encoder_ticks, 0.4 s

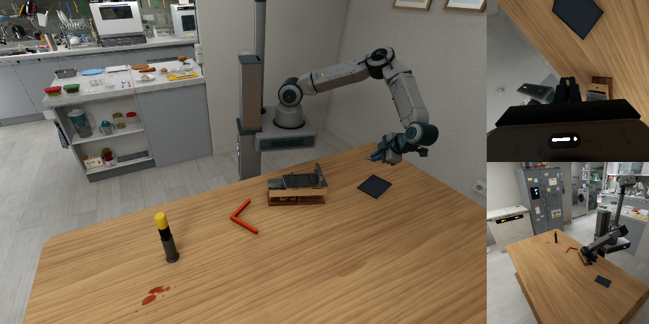R joints 26 61 -58 88 -136 -99 101, 309 -375 219, -14 58 -80, -32 -79 -52, 6. Torso joints 578. Base. Camera -304 -1138 811, 9 80 -59, 99 -12 -2
2347,2744,1384,3050,495,926,3195,6,578,0,0,2048

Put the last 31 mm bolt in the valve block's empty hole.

2430,2641,1396,3208,474,1034,2840,0,579,0,0,2048
